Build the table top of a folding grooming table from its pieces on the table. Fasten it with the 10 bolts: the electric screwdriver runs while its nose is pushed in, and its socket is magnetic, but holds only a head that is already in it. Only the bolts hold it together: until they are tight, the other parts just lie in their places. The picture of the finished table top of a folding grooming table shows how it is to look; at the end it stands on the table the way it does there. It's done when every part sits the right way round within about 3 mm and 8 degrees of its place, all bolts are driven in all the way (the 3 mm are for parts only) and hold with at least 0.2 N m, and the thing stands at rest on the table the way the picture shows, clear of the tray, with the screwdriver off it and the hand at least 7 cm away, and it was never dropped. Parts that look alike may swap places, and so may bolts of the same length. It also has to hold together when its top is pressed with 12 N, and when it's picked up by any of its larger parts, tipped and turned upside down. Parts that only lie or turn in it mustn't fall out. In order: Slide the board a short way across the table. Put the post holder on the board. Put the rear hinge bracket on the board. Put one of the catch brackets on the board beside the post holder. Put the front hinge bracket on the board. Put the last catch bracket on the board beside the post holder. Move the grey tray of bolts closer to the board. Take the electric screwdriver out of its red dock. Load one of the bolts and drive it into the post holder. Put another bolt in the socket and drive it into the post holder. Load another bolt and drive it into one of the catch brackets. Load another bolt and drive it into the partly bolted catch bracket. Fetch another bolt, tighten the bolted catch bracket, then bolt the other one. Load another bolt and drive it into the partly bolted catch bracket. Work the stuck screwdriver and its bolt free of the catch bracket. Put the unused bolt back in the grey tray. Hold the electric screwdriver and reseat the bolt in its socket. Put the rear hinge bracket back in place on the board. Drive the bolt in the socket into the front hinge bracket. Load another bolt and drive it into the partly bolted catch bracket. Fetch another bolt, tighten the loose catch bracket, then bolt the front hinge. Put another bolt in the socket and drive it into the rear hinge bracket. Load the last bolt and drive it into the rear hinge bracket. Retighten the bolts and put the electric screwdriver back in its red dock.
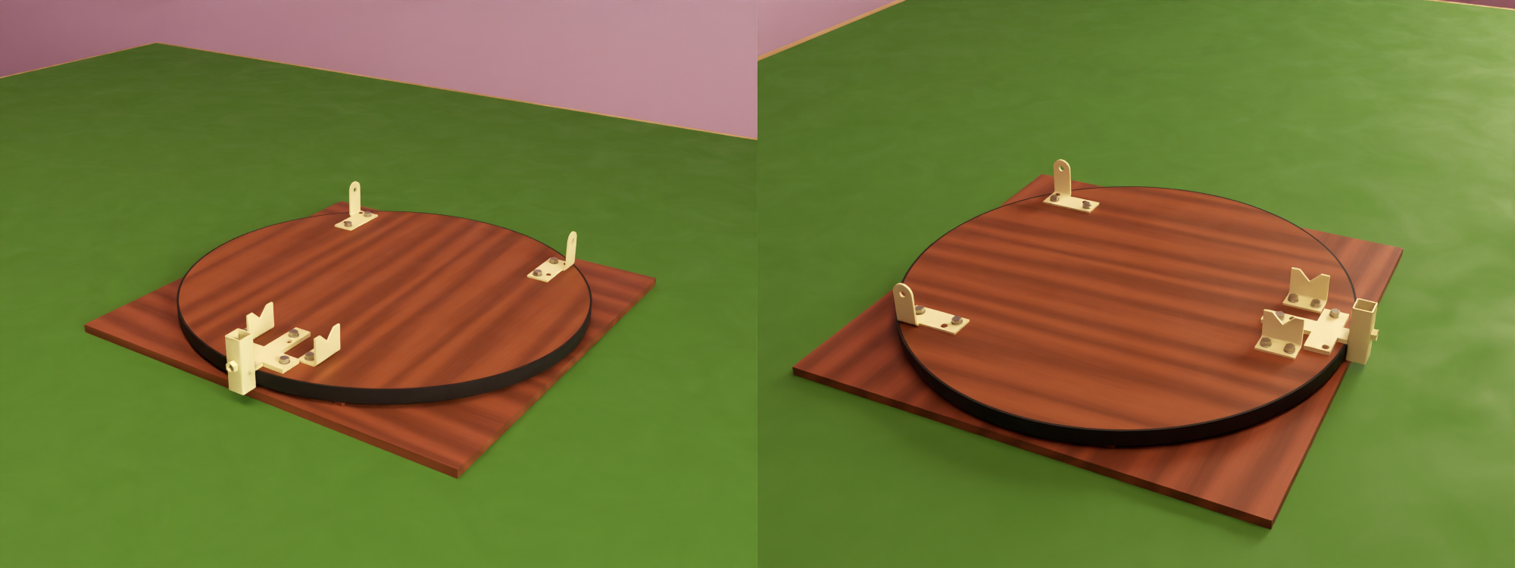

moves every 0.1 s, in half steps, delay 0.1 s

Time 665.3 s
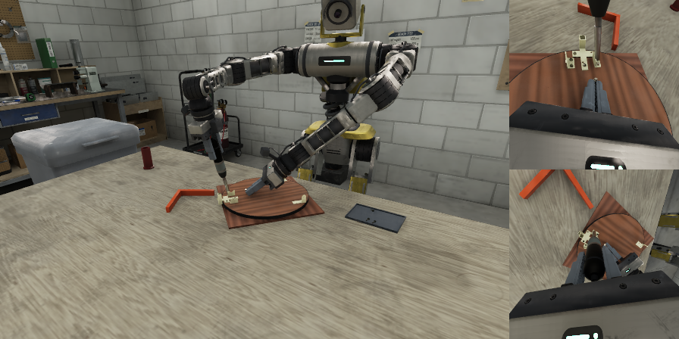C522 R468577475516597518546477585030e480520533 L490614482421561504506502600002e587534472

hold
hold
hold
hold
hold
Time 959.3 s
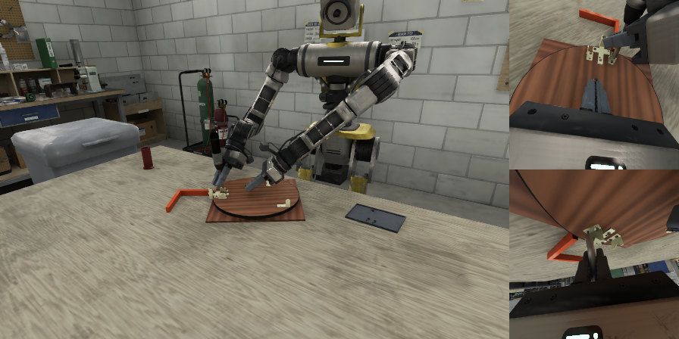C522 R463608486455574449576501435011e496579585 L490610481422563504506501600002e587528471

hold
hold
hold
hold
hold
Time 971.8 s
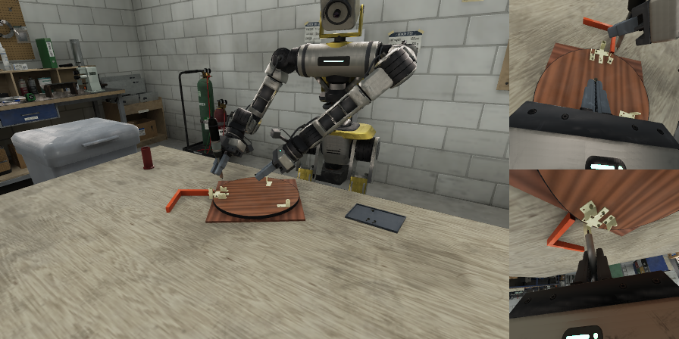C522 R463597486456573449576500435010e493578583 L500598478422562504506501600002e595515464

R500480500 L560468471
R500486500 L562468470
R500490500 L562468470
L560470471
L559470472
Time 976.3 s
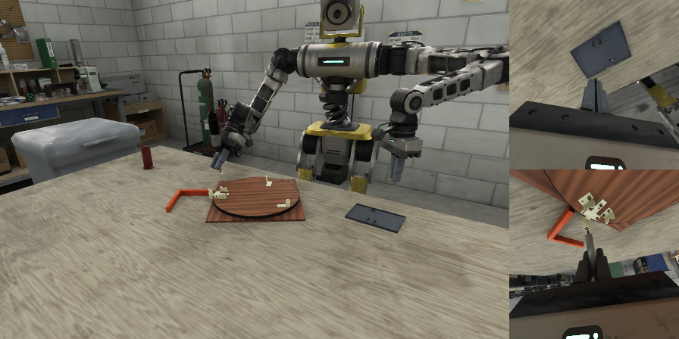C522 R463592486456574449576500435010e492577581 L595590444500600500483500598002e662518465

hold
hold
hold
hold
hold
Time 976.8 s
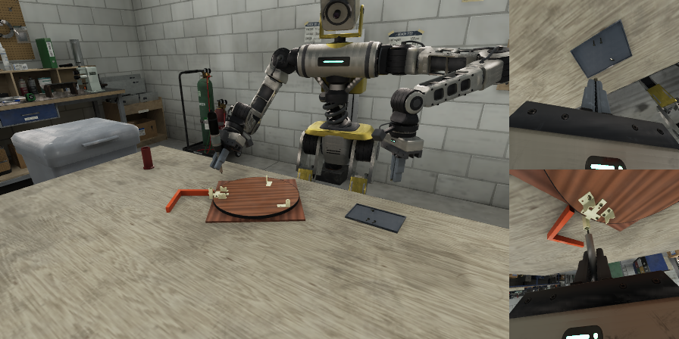C522 R463592486456574449576500435010e492577581 L595590444500600500483500598002e662518465

hold
hold
hold
hold
hold
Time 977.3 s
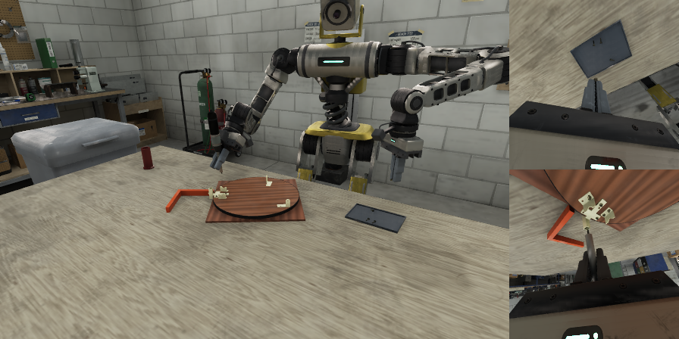C522 R463592486456574449576500435010e492577581 L595590444500600500483500598002e662518465

hold
hold
hold
hold
hold
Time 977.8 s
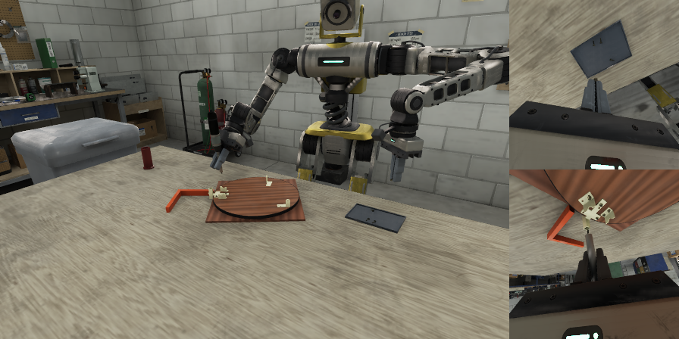C522 R463592486456574449576500435010e492577581 L595590444500600500483500598002e662518465

hold
hold
hold
hold
hold
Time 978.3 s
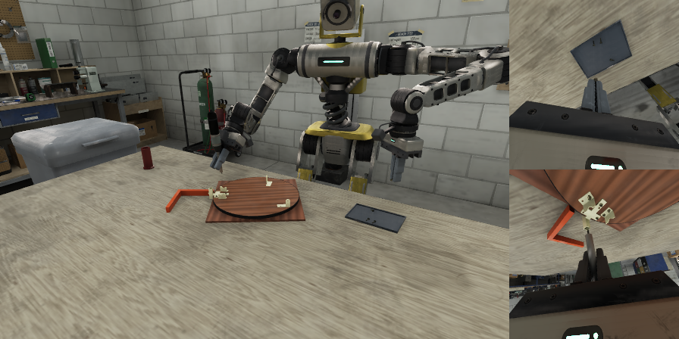C522 R463592486456574449576500435010e492577581 L595590444500600500483500598002e662518465

hold
hold
hold
hold
hold
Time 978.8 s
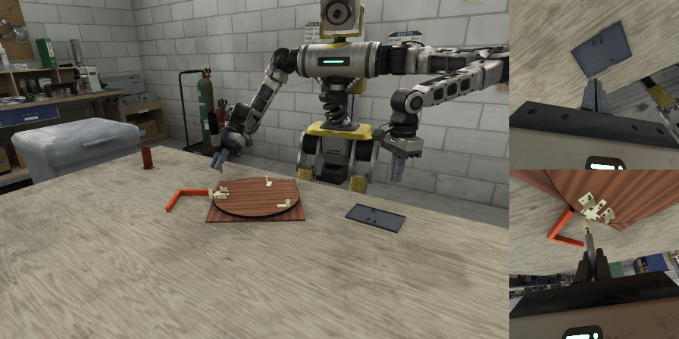C522 R463592486456574449576500435010e492577581 L595590444500600500483500598002e662518465

hold
hold
hold
hold
hold
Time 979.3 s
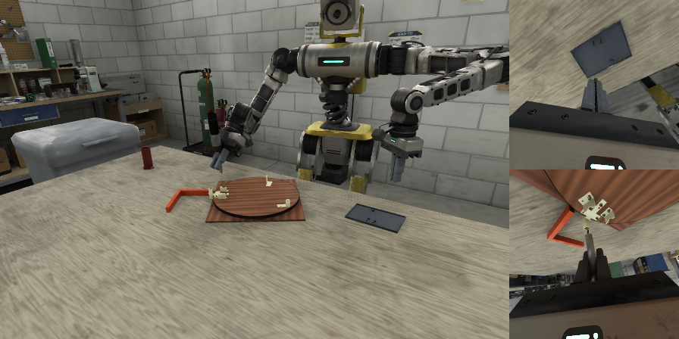C522 R463592486456574449576500435010e492577581 L595590444500600500483500598002e662518465

hold
hold
hold
hold
hold
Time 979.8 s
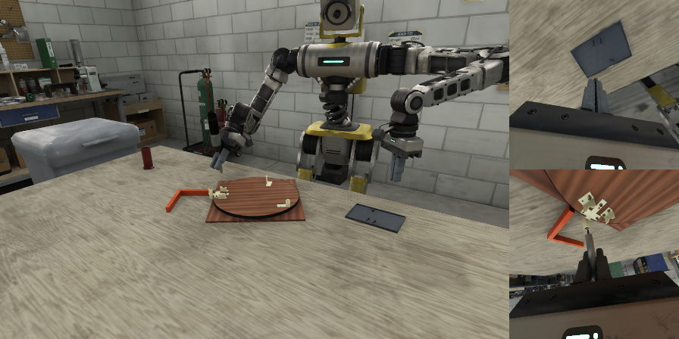C522 R463592486456574449576500435010e492577581 L595590444500600500483500598002e662518465

hold
hold
hold
hold
hold
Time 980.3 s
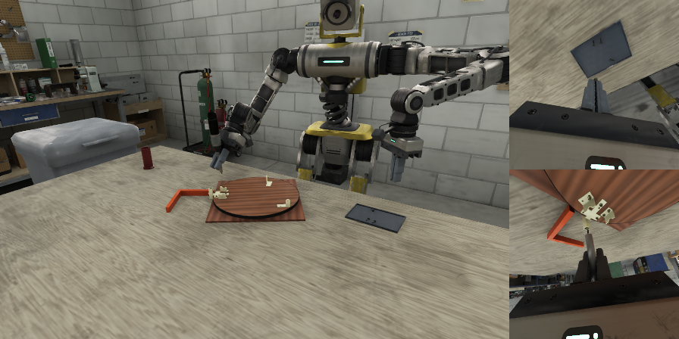C522 R463592486456574449576500435010e492577581 L595590444500600500483500598002e662518465

L500502500
L500512500
L499524498
L500546497498500501500
L500566497
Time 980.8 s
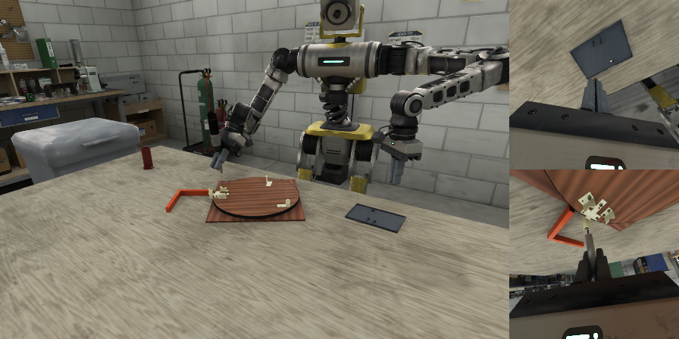C522 R463592486456574449576500435010e492577581 L595593444500600500483500598002e662518464

L500580500
L500582500
L503570500
L503552500
L498536501
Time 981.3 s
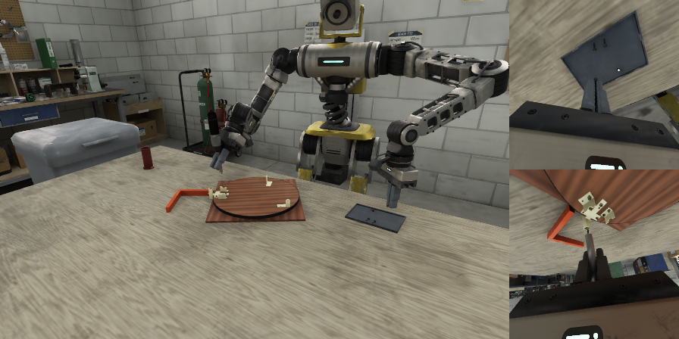C522 R463592486456574449576500435010e492577581 L595612444500600500483500598002e658526463

L498526501
L500518500
L501514502
L500510500
L500506500500500500514
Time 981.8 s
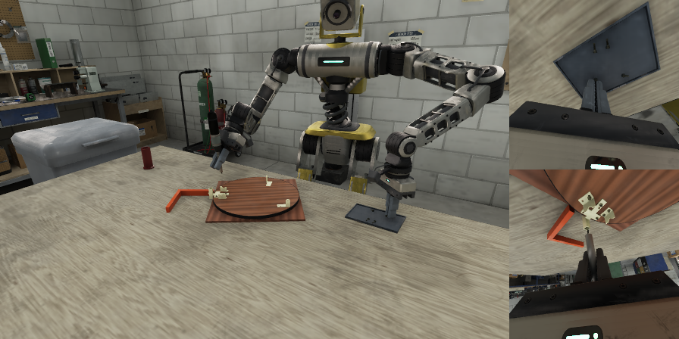C522 R463592486456574449576500435010e492577581 L595619444499600500483500598002e656529463

L500502500500500500506
hold
hold
L500498500500500500504
L500496500
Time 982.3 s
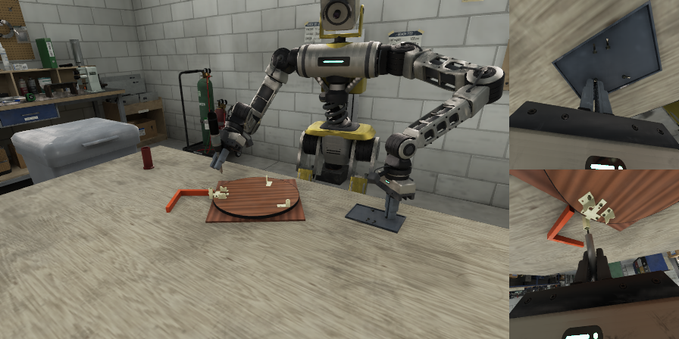C522 R463592486456574449576500435010e492577581 L595620444499600500483500598005e656530463

L500492500
L500484500
L500476500
L500472500
L500476500
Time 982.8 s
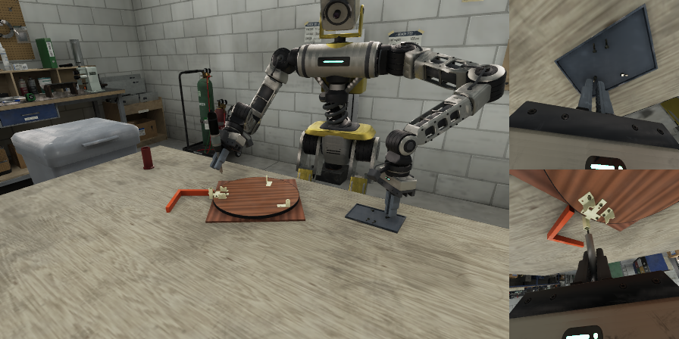C522 R463592486456574449576500435010e492577581 L595617444499600499483500598008e657528463

L498486501
hold
hold
hold
hold
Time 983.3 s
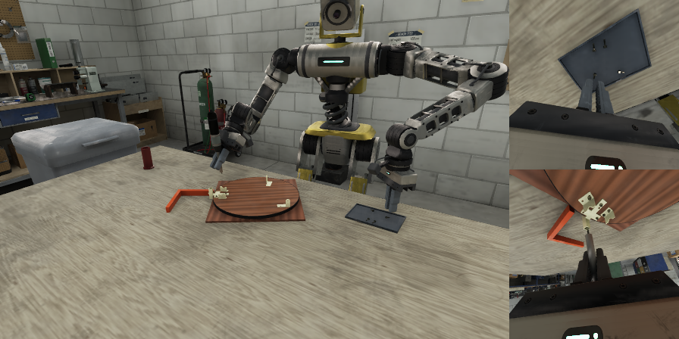C522 R463592486456574449576500435010e492577581 L595613444499600500482500598008e657527463

hold
hold
hold
hold
hold
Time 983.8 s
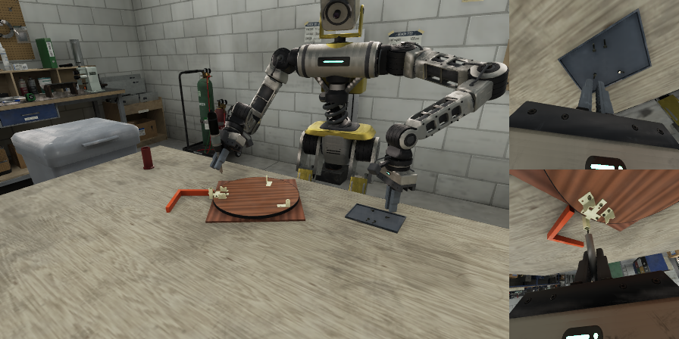C522 R463592486456574449576500435010e492577581 L595613444499600500483500598008e657527463

hold
hold
hold
hold
hold
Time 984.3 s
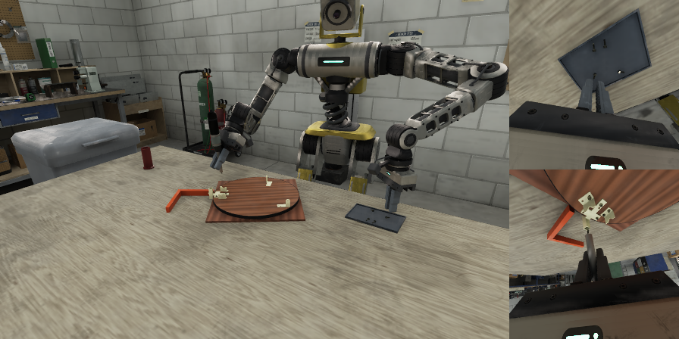C522 R463592486456574449576500435010e492577581 L595613444499600500483500598008e657527463

hold
hold
hold
hold
hold
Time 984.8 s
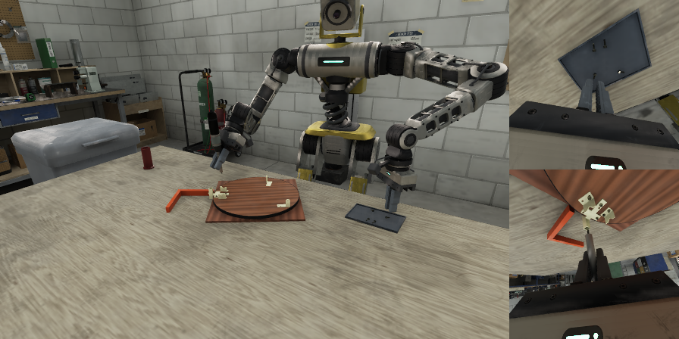C522 R463592486456574449576500435010e492577581 L595613444499600500483500598008e657527463

hold
hold
hold
hold
hold
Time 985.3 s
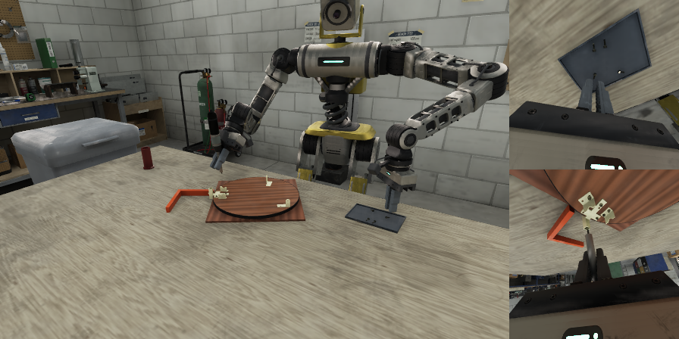C522 R463592486456574449576500435010e492577581 L595613444499600500483500598008e657527463

hold
hold
hold
hold
hold
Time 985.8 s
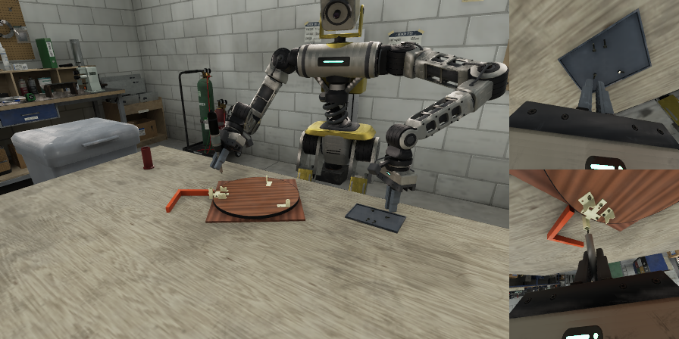C522 R463592486456574449576500435010e492577581 L595613444499600500483500598008e657527463

hold
hold
hold
hold
hold
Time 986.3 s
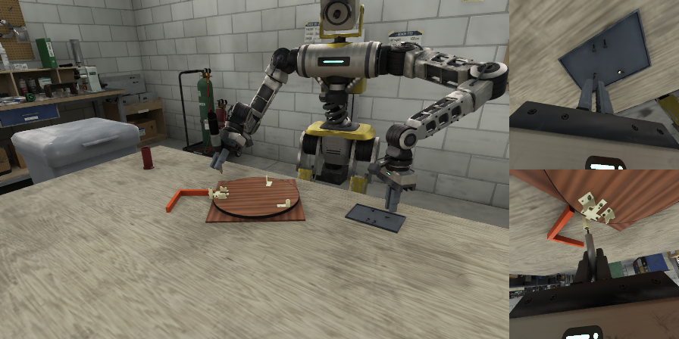C522 R463592486456574449576500435010e492577581 L595613444499600500483500598008e657527463

hold
hold
hold
hold
hold
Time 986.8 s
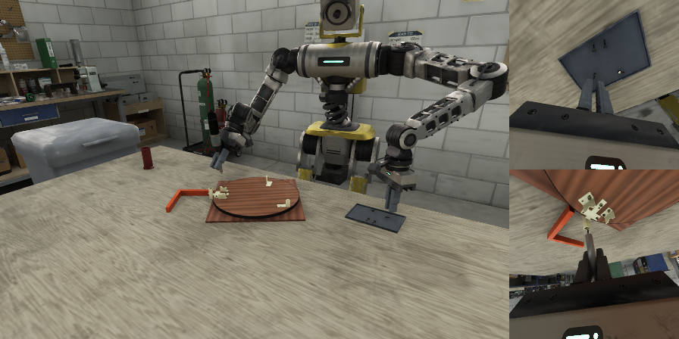C522 R463592486456574449576500435010e492577581 L595613444499600500483500598008e657527463

hold
hold
hold
hold
hold
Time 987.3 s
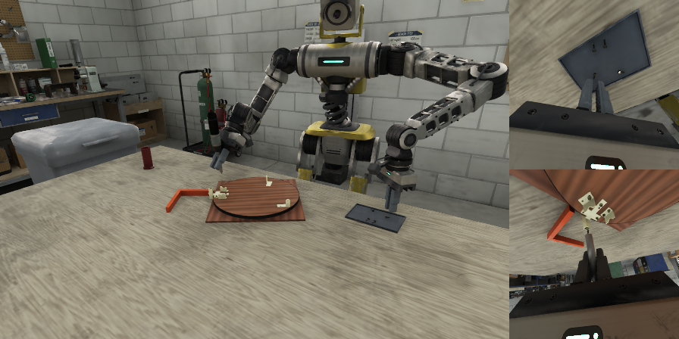C522 R463592486456574449576500435010e492577581 L595613444499600500483500598008e657527463

hold
hold
hold
hold
hold
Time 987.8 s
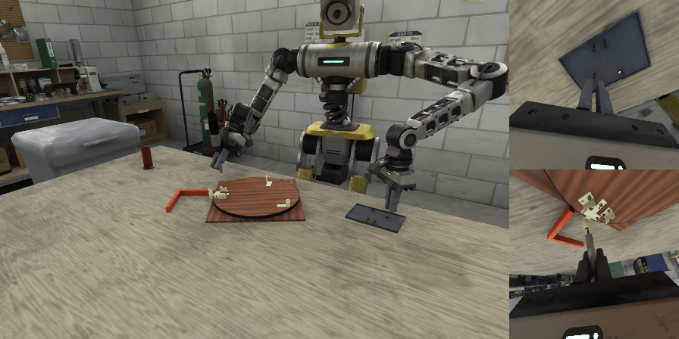C522 R463592486456574449576500435010e492577581 L595613444499600500483500598008e657527463

hold
hold
hold
hold
hold
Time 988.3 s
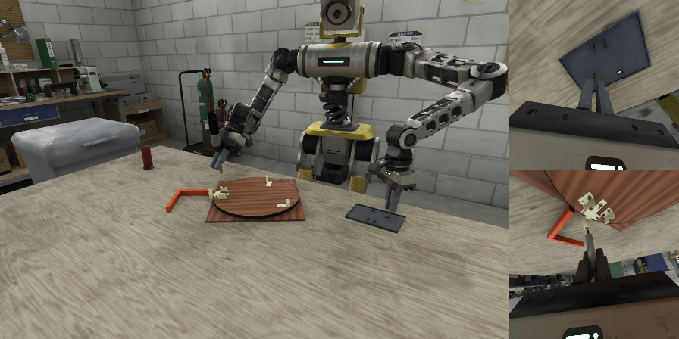C522 R463592486456574449576500435010e492577581 L595613444499600500483500598008e657527463

hold
hold
hold
hold
hold
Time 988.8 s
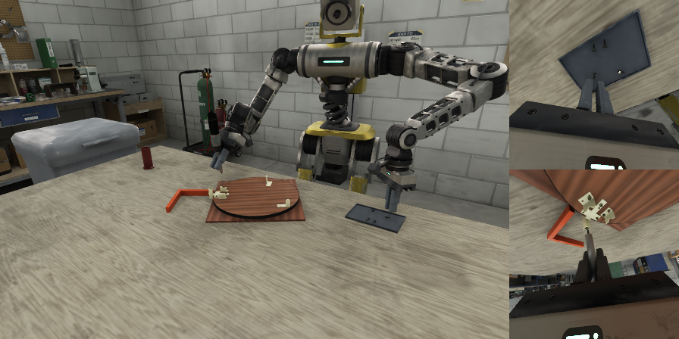C522 R463592486456574449576500435010e492577581 L595613444499600500483500598008e657527463

hold
hold
hold
hold
hold
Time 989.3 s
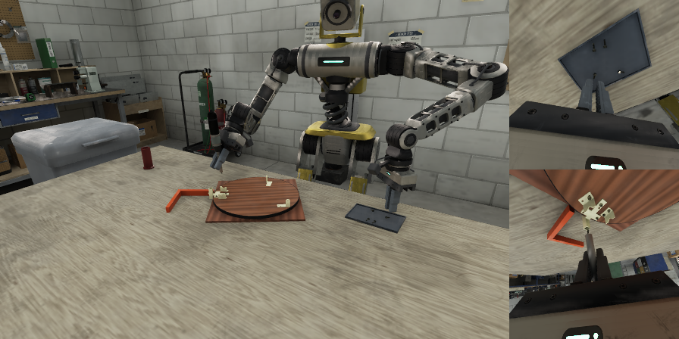C522 R463592486456574449576500435010e492577581 L595613444499600500483500598008e657527463

hold
hold
hold
hold
hold
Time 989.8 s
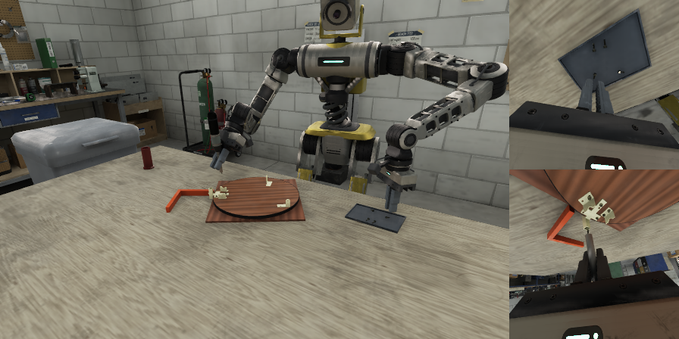C522 R463592486456574449576500435010e492577581 L595613444499600500483500598008e657527463

hold
hold
hold
hold
hold
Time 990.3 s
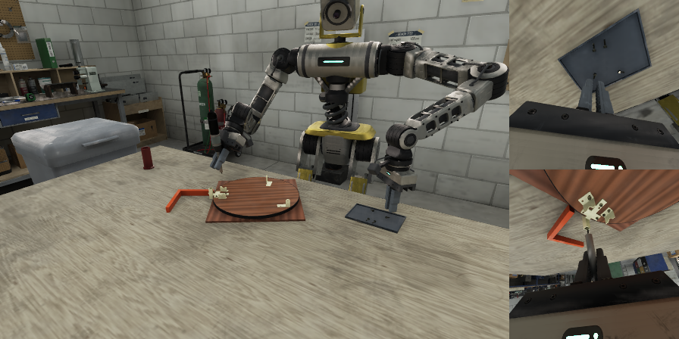C522 R463592486456574449576500435010e492577581 L595613444499600500483500598008e657527463

hold
hold
hold
hold
hold
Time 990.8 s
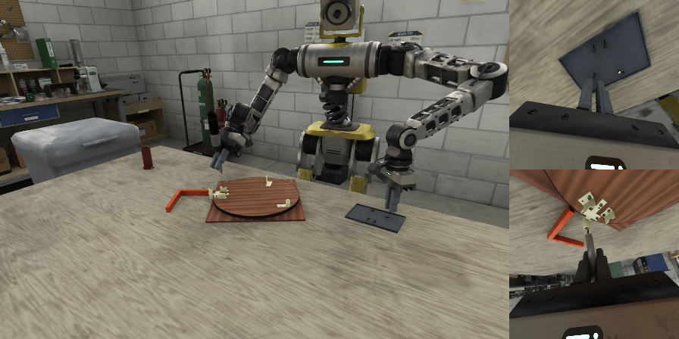C522 R463592486456574449576500435010e492577581 L595613444499600500483500598008e657527463

hold
hold
hold
hold
R504498499500498500500 L500494500
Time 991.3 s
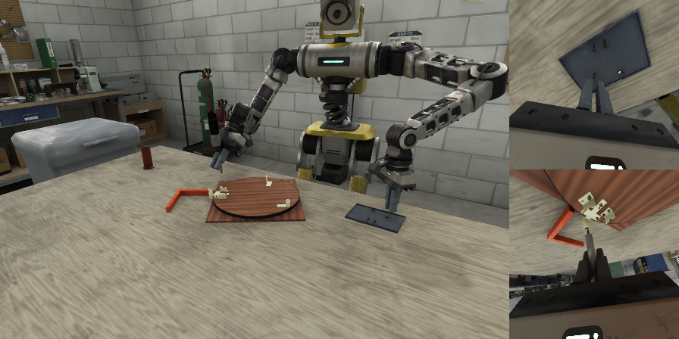C522 R463592486456574449576500435010e492577581 L595613444499600500483500598008e657527463

R512496499500494500500 L500484500
R525494497500490500500 L500466500
R540494493502484499500 L500448500
R553492491500478497500 L502436499
R559488492499474498500 L501430502
